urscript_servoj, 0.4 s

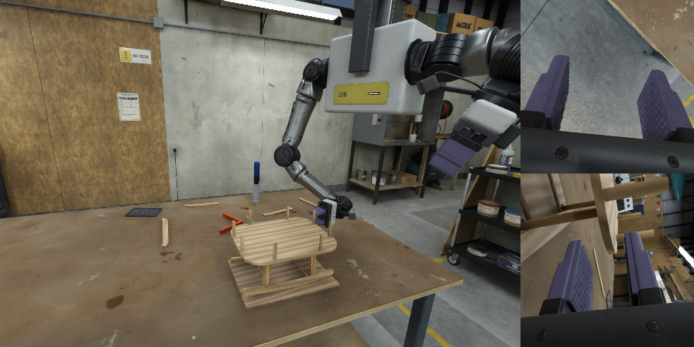R joints 16 14 -112 81 -71 -103 -151, 233 -32 131, 100 3 -1, 1 0 100, 30. L joints 116 84 -131 120 103 -55 132, 402 376 439, 13 -42 -90, -96 -27 -1, 60. Torso joints 574. Base. Camera 917 511 519, -59 -76 -25, -79 61 3
servoj([0.2820, 0.2527, -1.9551, 1.4116, -1.2476, -1.7958, -2.6355]) # right
rq_move(173) # right
servoj([2.0223, 1.4668, -2.2905, 2.0872, 1.8043, -0.9661, 2.3114]) # left
rq_move(93) # left
set_torso([0.574])
set_base([0.000, 0.000, 0.0000])

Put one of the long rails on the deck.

servoj([0.2791, 0.2525, -1.9564, 1.4105, -1.2505, -1.7981, -2.6353]) # right
set_base([0.000, 0.000, 0.0010])
